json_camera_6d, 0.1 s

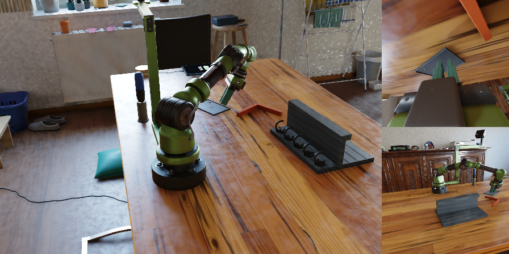R 140 -111 1701, -41 85 34, 10 41 -91, 13. Camera 1447, -4 -90 -44
{"arm": {"position": [0.140, -0.111, 1.701], "rotation": [0.905, 0.342, 0.254, 0.099, 0.410, -0.906], "gripper": 0.013}}

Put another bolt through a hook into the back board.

{"arm": {"position": [0.131, -0.112, 1.715], "rotation": [0.893, 0.336, 0.300, 0.140, 0.426, -0.894], "gripper": 0.013}}
